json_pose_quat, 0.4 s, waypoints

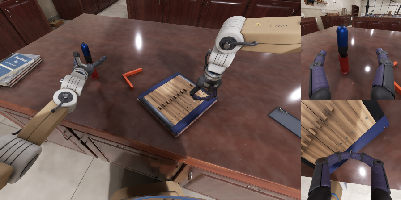R 460 -294 75, 3 -1 -100, -24 -97 0, 0, tips 0 -8 130, 0 6 129. L 735 211 157, 98 -6 -16, -5 -100 4, 126, tips 0 75 146, 0 -74 147. Base. Head -8 50. Camera 104 -11 548, 63 -9 -77, -14 -99 0
{"right": {"position": [0.460, -0.294, 0.075], "rotation": [0.002, 0.992, -0.123, 0.014], "gripper": 0.000, "thumb": [0.000, -0.008, 0.130], "index": [0.000, 0.006, 0.129]}, "left": {"position": [0.735, 0.211, 0.157], "rotation": [0.032, 0.763, -0.006, 0.646], "gripper": 0.126, "thumb": [0.000, 0.075, 0.146], "index": [0.000, -0.074, 0.147]}, "base": [0.000, 0.000, 0.000], "head": [-0.139, 0.874]}

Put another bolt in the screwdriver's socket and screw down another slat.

{"right": {"position": [0.431, -0.377, 0.074], "rotation": [0.006, 0.978, -0.205, 0.029], "thumb": [0.000, -0.002, 0.127], "index": [0.000, -0.001, 0.126]}, "left": {"index": [0.000, -0.073, 0.146]}}
